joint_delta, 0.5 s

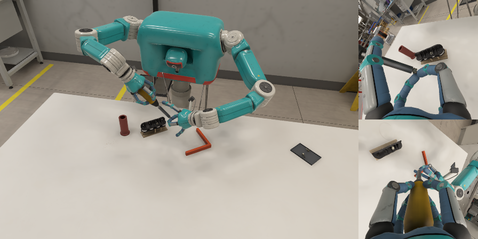R joints 94 37 -71 73 127 -76 -11, 489 -5 1028, -23 53 -81, 48 79 38, 28, tips 0 -19 123, 21 0 122, 0 22 122, -21 0 122. L joints 58 45 -55 84 -49 66 -168, 457 73 907, -28 -85 -45, -95 32 -1, 0, tips 0 6 111, 84 0 117, 0 -6 111, -84 0 117. Torso joints 397. Base. Camera 1302 339 1649, -74 -20 -64, -27 96 2

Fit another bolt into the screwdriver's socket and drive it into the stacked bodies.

R501501500500500500500485t500526483i466498477m499465477r534498477 L504495500490500503498500t500498498i500500500m500501500r501500500 B500500500
